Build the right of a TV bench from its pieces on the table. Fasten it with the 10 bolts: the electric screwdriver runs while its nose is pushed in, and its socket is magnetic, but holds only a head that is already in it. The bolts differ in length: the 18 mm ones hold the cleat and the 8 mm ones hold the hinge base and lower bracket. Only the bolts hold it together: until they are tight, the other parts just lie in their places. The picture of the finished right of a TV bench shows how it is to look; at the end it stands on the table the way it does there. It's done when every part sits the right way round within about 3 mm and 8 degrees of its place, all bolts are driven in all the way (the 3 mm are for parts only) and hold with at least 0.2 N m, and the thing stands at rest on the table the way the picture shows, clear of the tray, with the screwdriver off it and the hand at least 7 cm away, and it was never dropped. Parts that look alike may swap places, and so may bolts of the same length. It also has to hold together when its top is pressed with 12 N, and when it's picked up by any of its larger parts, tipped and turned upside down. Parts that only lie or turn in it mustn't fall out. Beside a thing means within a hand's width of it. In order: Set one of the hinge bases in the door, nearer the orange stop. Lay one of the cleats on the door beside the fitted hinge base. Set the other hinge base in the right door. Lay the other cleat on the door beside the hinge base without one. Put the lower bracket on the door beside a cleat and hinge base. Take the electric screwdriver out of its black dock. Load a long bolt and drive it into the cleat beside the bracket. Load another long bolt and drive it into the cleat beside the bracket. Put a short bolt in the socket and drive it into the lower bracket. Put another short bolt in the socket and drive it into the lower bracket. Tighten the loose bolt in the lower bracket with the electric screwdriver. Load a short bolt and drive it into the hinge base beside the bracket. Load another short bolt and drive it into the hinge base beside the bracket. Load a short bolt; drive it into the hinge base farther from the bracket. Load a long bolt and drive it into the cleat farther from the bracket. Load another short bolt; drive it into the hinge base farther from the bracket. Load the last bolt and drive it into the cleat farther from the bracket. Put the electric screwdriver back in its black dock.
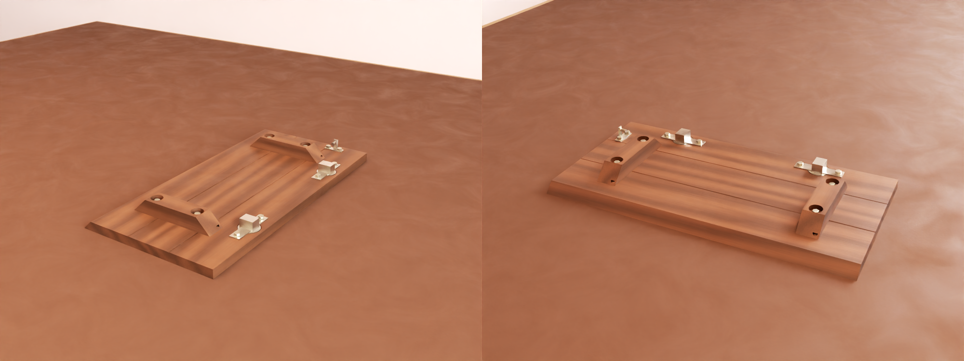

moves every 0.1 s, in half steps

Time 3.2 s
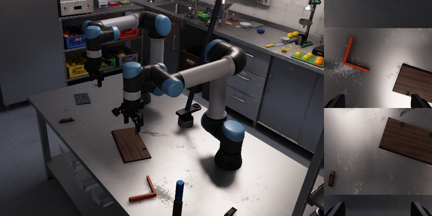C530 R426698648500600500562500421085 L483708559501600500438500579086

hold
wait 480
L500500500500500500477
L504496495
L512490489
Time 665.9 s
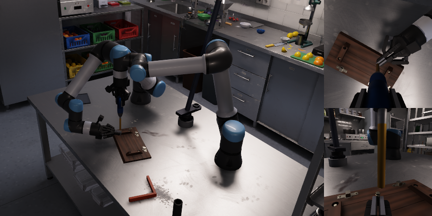C530 R459769636599510497497498400002 L461719636499600499424500565033

hold
R500502500
hold
hold
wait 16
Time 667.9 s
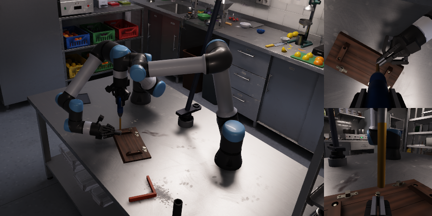C530 R459769637599510497497498400002 L461719636499600499424500565033

L503498500501500498500
L504498501504500498500
hold
hold
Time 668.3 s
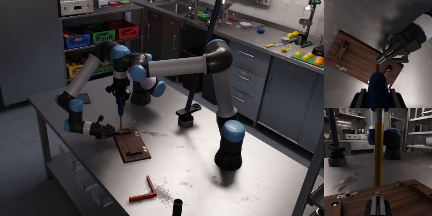C530 R459769637599510497497498400002 L461719636499600501424499565033

L500500500
L500504500
L500504500
R500498500 L500504500
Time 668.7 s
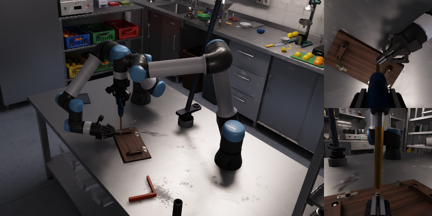C530 R459769636599510497497498400002 L461720636499600501424499565033

L500504500
L500504500
L500502500
L500502500
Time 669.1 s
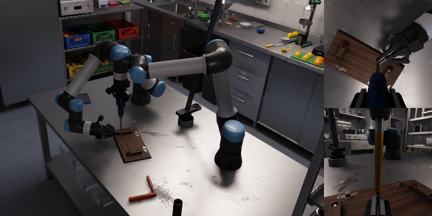C530 R459769636599510497497498400002 L461722636499600501424499565033

L500504500
L500504500
L500504500
hold
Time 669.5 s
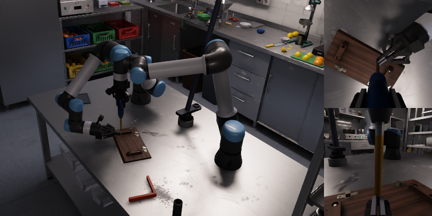C530 R459769636599511497497498400002 L461723636499600501424499565033

L500500500500510500500
L500500500500520500500
L500500500500526500500
L500500500500526500500
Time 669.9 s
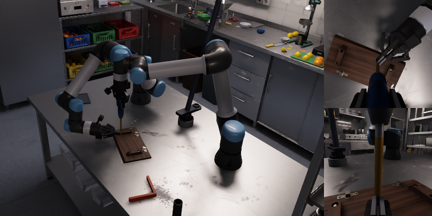C530 R459769637599510497497498400002 L461723636499600501433499574033

L500498500500516500500
L500500500
hold
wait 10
R500500500500500500514
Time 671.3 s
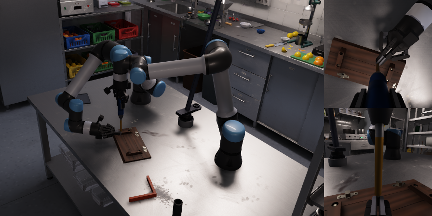C530 R459769636599511497497498400002 L461723636500600501438499578033

R500500500500500500504
hold
hold
hold
